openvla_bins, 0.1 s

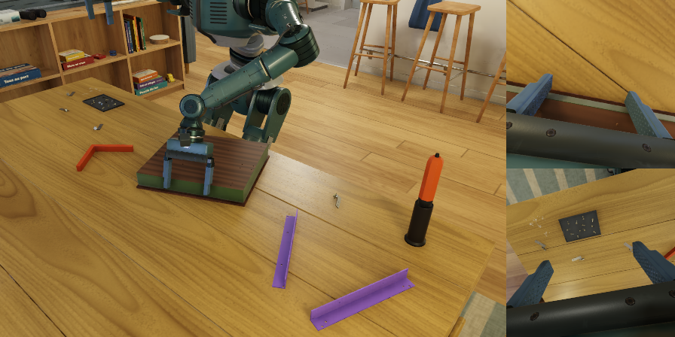R -536 -530 1494, 0 85 52, 75 35 -56, 110. L -172 47 1104, -11 98 17, -96 -15 23, 100. Base. Camera 661, 0 -85 -52

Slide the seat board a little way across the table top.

128 130 128 128 131 130 232 128 128 127 128 128 128 232 128 128 128
